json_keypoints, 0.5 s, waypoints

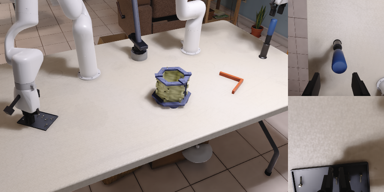R 338 -665 795, 14 -16 -98, -76 -65 0, 10. L 305 697 1045, 0 0 -100, 10 -99 0, 56. Camera 1307 -566 1572, -72 33 -62, 42 91 0
{"right": {"points": [321.5, -646.5, 912.8, 349.7, -655.4, 795.5, 326.7, -675.2, 795.4]}, "left": {"points": [305.1, 697.3, 1164.6, 308.9, 659.8, 1044.6, 301.2, 735.0, 1044.6]}}

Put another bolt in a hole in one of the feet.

{"right": {"points": [320.1, -647.4, 904.5, 348.4, -656.4, 787.2, 325.1, -676.4, 787.1]}, "left": {"points": [305.1, 697.4, 1164.6, 308.8, 659.9, 1044.6, 301.2, 735.2, 1044.6]}}
